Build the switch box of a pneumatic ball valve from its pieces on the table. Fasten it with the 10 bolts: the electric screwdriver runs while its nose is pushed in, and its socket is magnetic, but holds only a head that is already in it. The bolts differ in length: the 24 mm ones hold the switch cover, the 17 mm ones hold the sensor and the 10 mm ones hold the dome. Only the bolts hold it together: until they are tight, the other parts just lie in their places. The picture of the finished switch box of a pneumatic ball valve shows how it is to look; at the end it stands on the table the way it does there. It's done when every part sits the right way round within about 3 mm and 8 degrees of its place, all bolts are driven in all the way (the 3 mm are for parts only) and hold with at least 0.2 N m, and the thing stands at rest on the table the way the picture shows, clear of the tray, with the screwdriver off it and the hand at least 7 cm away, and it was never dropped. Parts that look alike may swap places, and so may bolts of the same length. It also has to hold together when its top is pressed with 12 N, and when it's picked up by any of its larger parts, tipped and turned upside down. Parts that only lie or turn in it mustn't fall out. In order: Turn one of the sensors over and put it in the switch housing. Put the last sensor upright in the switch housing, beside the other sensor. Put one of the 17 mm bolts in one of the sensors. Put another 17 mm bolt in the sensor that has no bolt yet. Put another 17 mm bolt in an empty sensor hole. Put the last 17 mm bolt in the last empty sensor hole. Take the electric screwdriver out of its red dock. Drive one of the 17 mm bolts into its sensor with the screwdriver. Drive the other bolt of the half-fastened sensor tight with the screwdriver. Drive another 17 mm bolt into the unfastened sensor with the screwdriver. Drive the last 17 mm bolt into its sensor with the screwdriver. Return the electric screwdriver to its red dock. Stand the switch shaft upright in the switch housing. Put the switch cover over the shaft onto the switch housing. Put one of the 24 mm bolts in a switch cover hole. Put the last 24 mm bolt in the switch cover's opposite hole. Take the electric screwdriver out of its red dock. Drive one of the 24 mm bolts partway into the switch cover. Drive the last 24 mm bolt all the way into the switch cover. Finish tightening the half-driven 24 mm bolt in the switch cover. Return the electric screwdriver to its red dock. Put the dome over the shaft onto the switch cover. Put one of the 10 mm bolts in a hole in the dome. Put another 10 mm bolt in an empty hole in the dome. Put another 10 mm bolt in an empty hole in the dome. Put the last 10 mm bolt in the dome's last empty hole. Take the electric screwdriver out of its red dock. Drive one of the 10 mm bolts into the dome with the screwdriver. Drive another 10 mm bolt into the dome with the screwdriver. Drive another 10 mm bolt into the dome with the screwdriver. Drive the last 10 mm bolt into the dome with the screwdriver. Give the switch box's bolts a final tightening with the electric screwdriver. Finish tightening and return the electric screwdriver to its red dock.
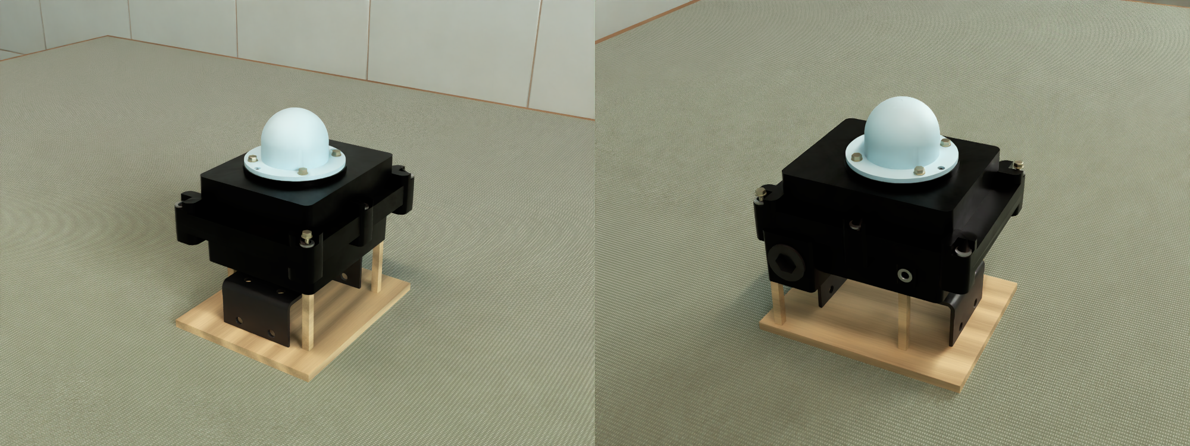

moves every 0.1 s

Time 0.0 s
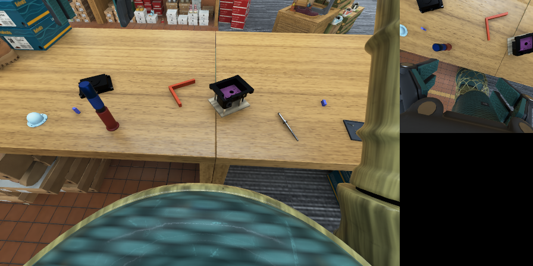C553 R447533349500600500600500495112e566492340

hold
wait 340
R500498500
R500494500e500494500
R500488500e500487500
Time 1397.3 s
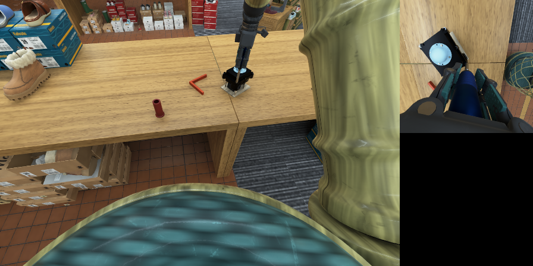C553 R548608440498600502484502401031e531489336

R501500501
R500501502
R499500502
R498500501
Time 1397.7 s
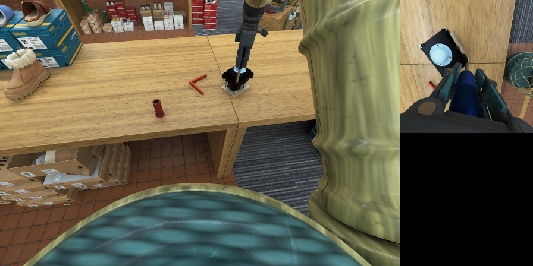C553 R548608440498600502484501401031e531489337

hold
R499500499
R500500499
hold
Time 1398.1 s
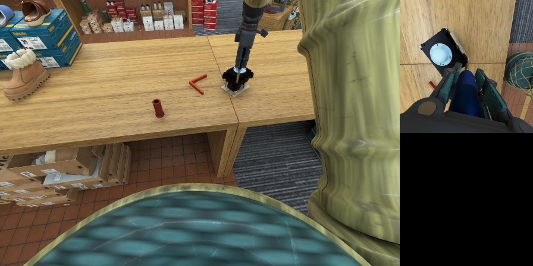C553 R548608440499600502484502401031e531489337

hold
hold
hold
hold
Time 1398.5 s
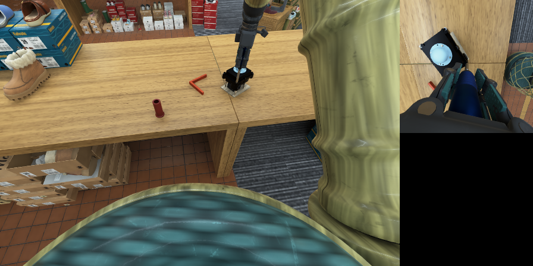C553 R548608440499600502484502401031e531489337

hold
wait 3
R500502499
R500503500
R500504500
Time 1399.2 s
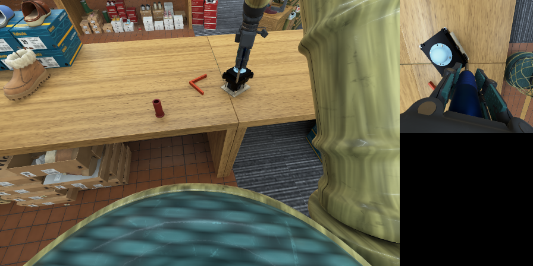C553 R548608440498600502484502401031e531489337

R500505500
hold
R500504500
R500504500
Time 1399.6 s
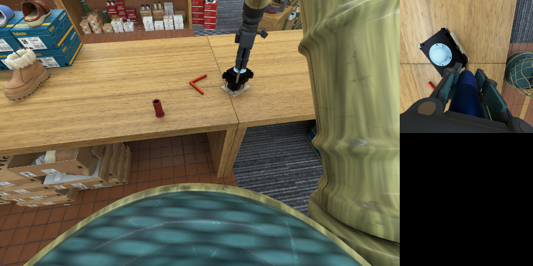C553 R548609440498600502484502401031e532490337

R500505500
R500505500
R500505500
R500505500
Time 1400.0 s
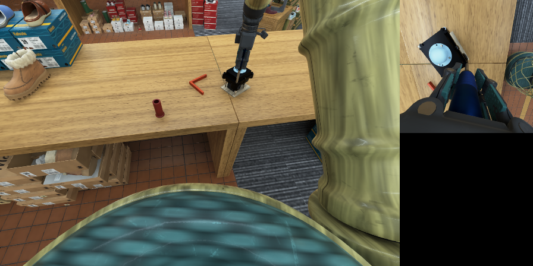C553 R548609440498600502484502401031e532490338

hold
R500506500
hold
hold
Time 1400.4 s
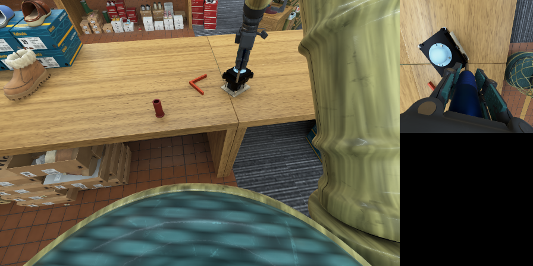C553 R548610441498600502484502401031e532490338

hold
hold
hold
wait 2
R500507500
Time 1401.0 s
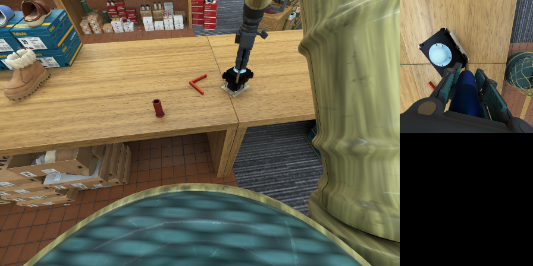C553 R548609441498600502484502401031e532490338

hold
R500506500
hold
hold
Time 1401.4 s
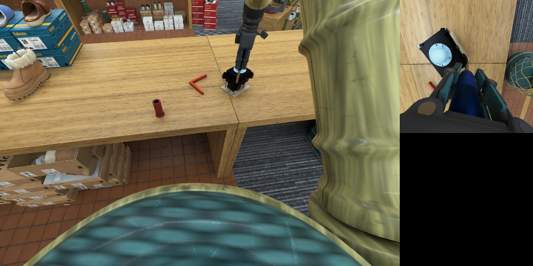C553 R548609440498600502484502401031e532490338

hold
hold
hold
Re493504502
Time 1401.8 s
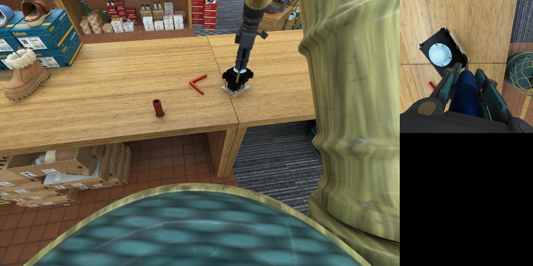C553 R548610441498600502484502401031e532490338

R499504500
R499499500e501499499
R500493500e509494498
R501489499e513492496
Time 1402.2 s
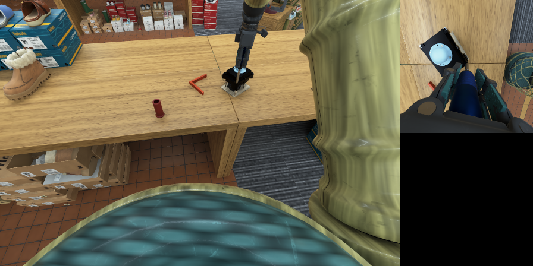C553 R548608440499600502484502401031e532489337

R503484499
R504481499
R504484499
R502492499
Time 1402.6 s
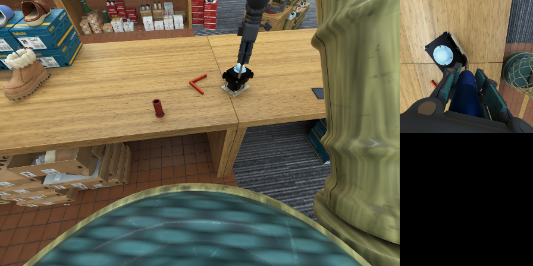C553 R549602440498600502484502401031e535486335

hold
hold
hold
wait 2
R500499500
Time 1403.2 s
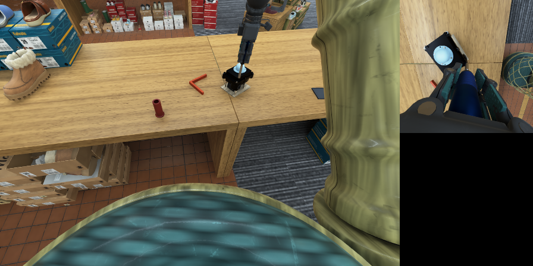C553 R549602440498600502484502401031e534486334

hold
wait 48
R500499500500501500500
R499502500500506500500
R497504500500512500500
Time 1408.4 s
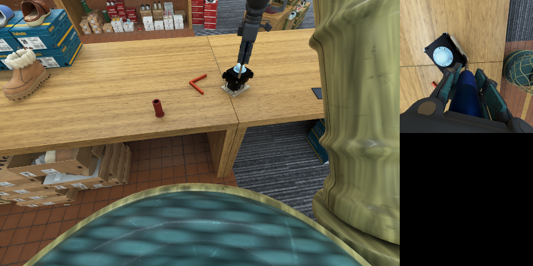C553 R549602440498600502477501403031e534486335

R496506500500515500500
R497506500500516499500e496503502
R498505499500514499500e504500502
R499504499500511500500
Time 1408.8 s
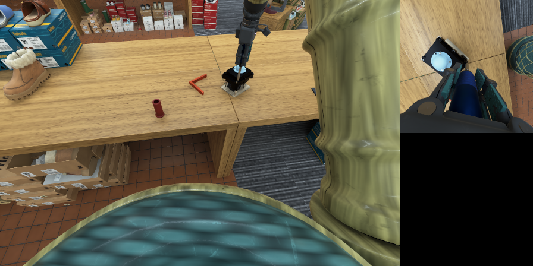C553 R548605440500600502457502410031e532488335

hold
R498500500
R499498500500500500500
hold
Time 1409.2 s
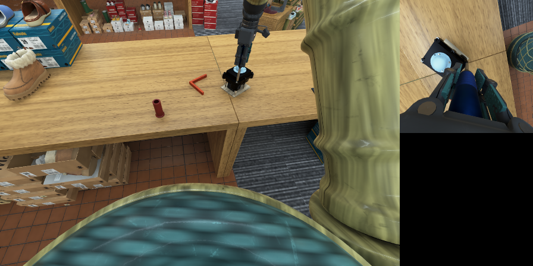C553 R548606440499600502454502411031e531488336

hold
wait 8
R499500499
R499501499
R500501500
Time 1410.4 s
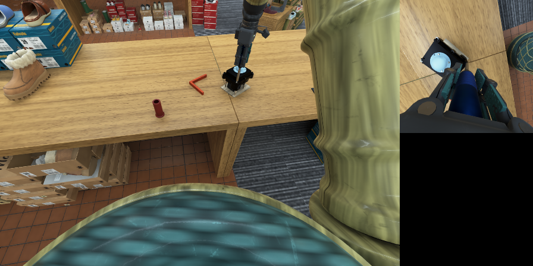C553 R548606440499600502454501411031e531488336

hold
R500500500
R499501500
hold
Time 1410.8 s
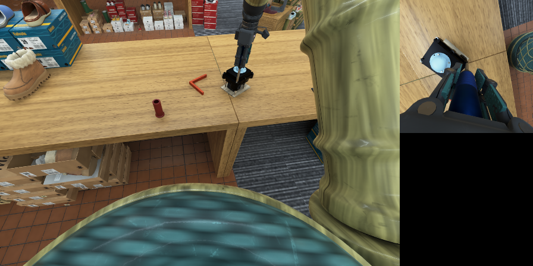C553 R548607440499600502454501411031e532489336

hold
hold
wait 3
R499500499
hold
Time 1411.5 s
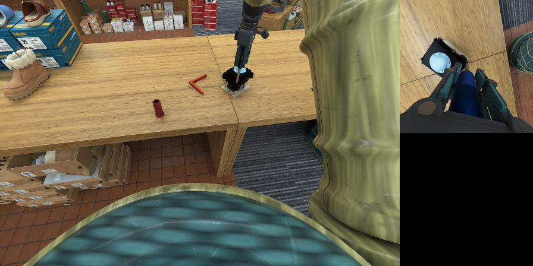C553 R547608440499600502454501411031e531489336

R499501499
hold
R499501500
hold
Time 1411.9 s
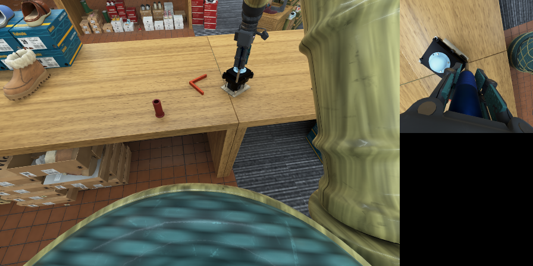C553 R547608440499600502454501411031e531489337

R499501499
R500501498
R501500498
R502500500
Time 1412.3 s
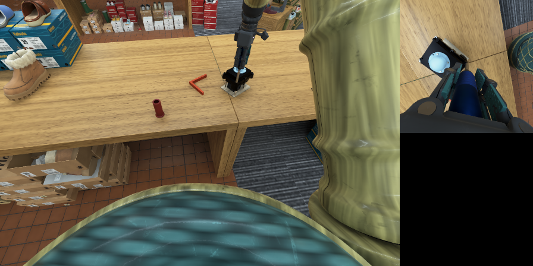C553 R547608440499600502454502411031e531489336

hold
R500500502
hold
R498500501
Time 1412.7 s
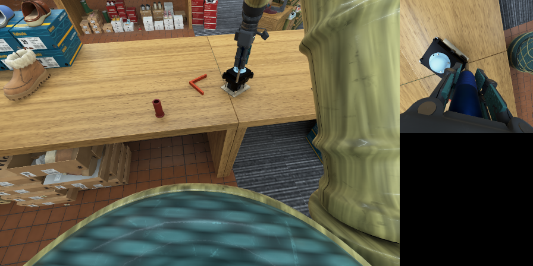C553 R548608440499600502454501411031e532489337

R498500500
hold
R500500499
hold
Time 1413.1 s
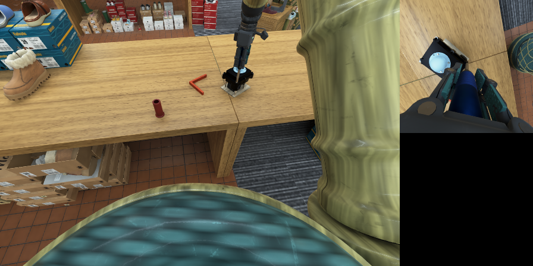C553 R547608440500600502454502411031e531489337

hold
hold
hold
hold
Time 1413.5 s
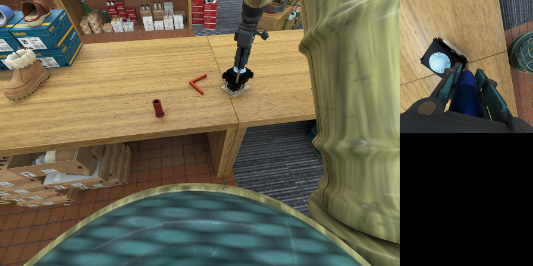C553 R547608440500600502454502411031e531489337

hold
hold
hold
Re489504501
R500501499
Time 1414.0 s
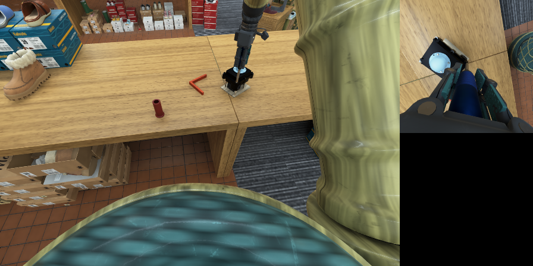C553 R547608440499600502454502411031e529490337

R499503500
R500505500
hold
R500504500
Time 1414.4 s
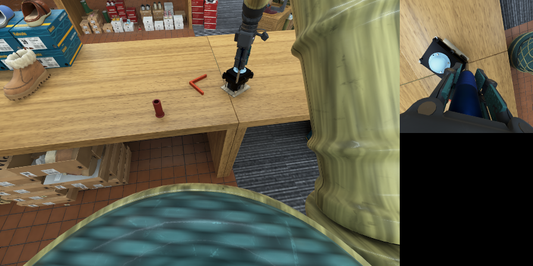C553 R548609440499600502454502411031e528490337

R499504500
R499505500
hold
R500505500
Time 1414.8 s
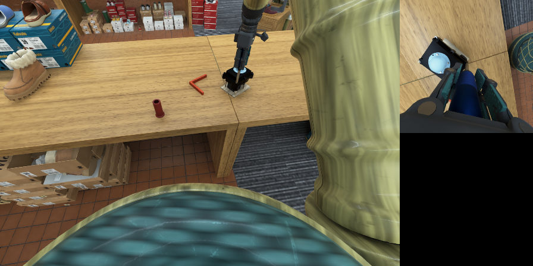C553 R548609440499600502454502411031e528491337

R500505500
R500505500
R500506500
hold
hold
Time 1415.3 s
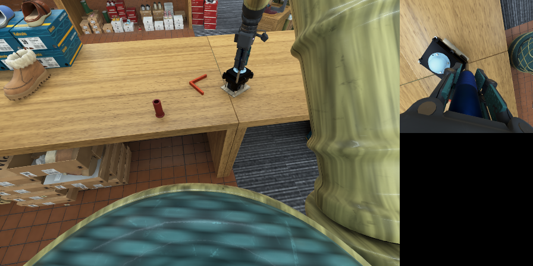C553 R548610441499600502454502411031e529491338

hold
R499507500
hold
R500506500
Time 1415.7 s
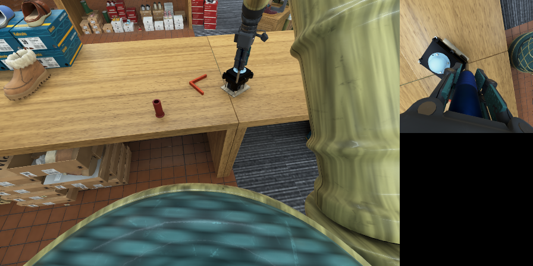C553 R548610441500600502454502411031e528491338

hold
R500507500
hold
hold
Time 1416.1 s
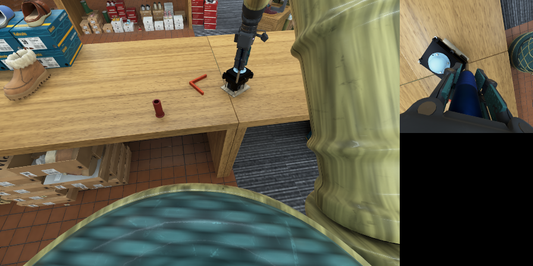C553 R548610441499600502454502411031e529491338

R499506500
hold
hold
hold
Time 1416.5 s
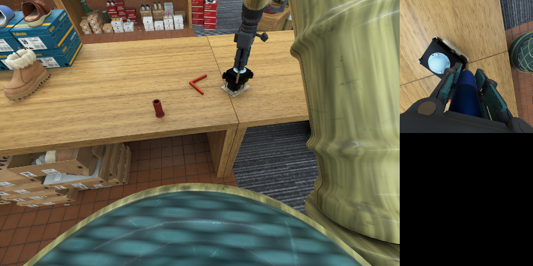C553 R548610440500600502454502411031e528491338

hold
hold
hold
R500504500e496503501
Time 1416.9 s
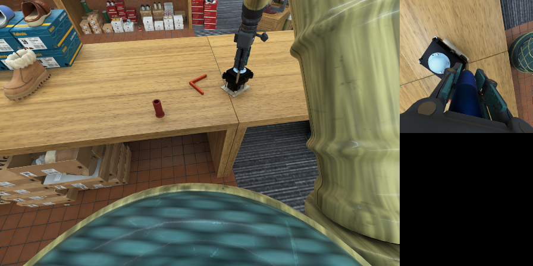C553 R548610440500600502454502411031e528491338

R500498500
R500492500e507495498
R500489500e513492497
R502485499
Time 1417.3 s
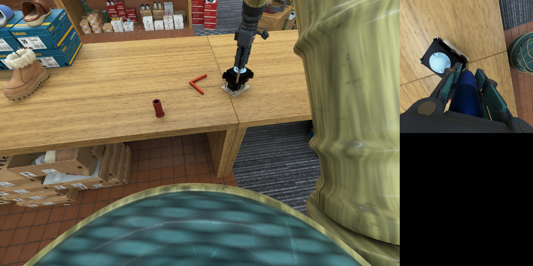C553 R547607440500600502454502411031e530489336

R504482497
R503484497
R502491499
hold
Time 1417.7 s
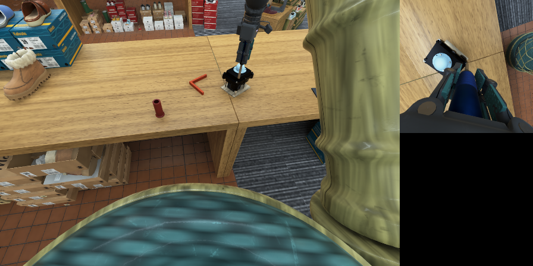C553 R549602440499600502454502411031e531486334

hold
hold
hold
R500499499
hold
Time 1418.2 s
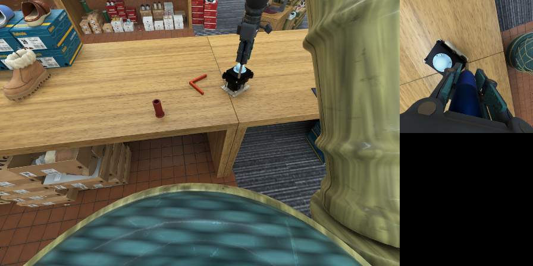C553 R549602439499600502454501411031e531486334

hold
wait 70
R500496501500499500500
R500487503500495500500
R501477507500491500500
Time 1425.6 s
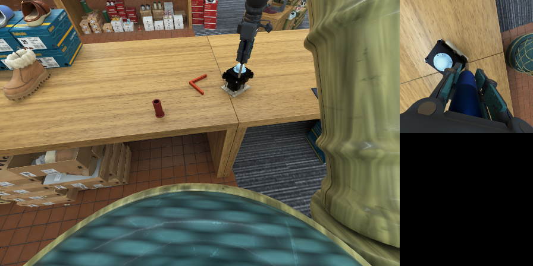C553 R549600440499600502457501410031e532486334

R503470513500486500500
R505468518500483500500
R506472523500482500500
R506478527500482500500
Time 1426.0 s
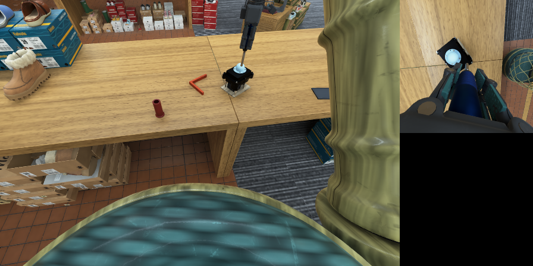C553 R551587448499600501479501402031e538486335

R507484531500482500500
R507490535501482500500
R509495539501482501500
R510499541501481501500
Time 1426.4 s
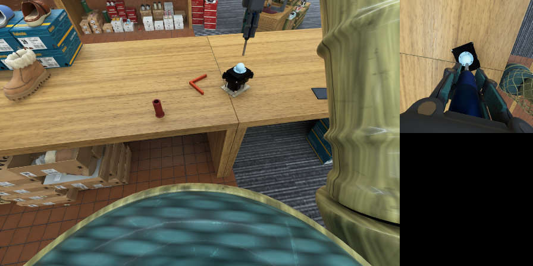C553 R554582463498600501507501400031e547497345

R510504539501481500500
R508511534501482500500
R507520527501482500500
R505529520501482500500
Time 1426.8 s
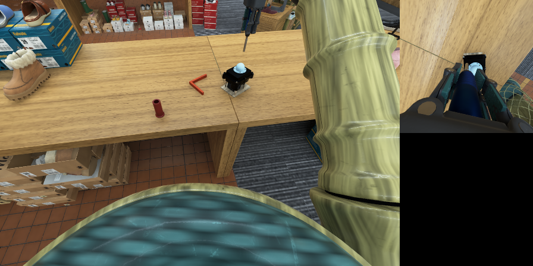C553 R558586476498600500531501405031e554518357

R504536515500483500500
R503536510500485500500
R501528505501490500500
R500516502501496500500
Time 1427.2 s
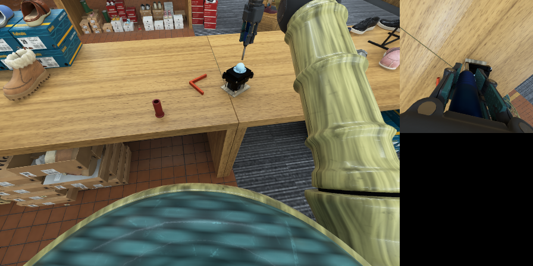C553 R559602482498600500553501415031e556532362

R499505499
R499501499
hold
hold
